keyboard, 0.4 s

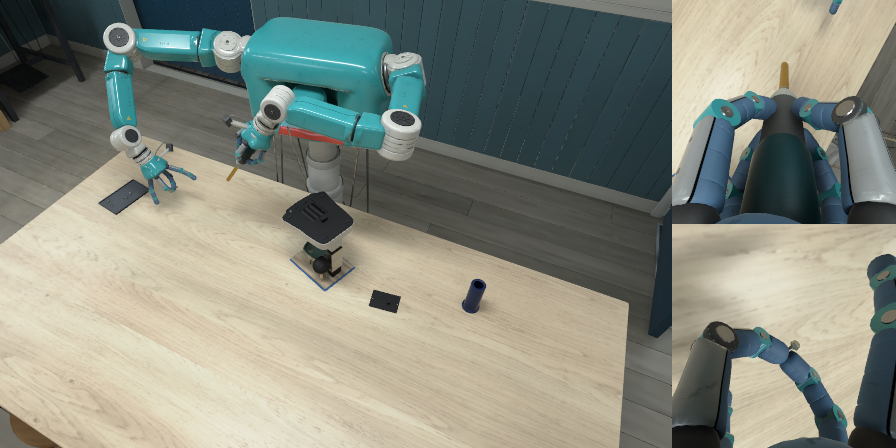R -540 992 1066, 49 86 -15, 17 -26 -95, 0, tips 0 -6 110, 75 0 122, 0 5 111, -76 0 121. L -257 760 951, -53 83 16, -65 -52 55, 22, tips 0 17 123, 16 0 123, 0 -19 122, -18 0 122. Base. Camera 1079, -1 74 67, 100 1 0

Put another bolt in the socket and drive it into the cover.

R> d79 r16 s38 i2 e7 l13 index 1 0 0 L> x15 index 0 0 1 ring 0 0 1
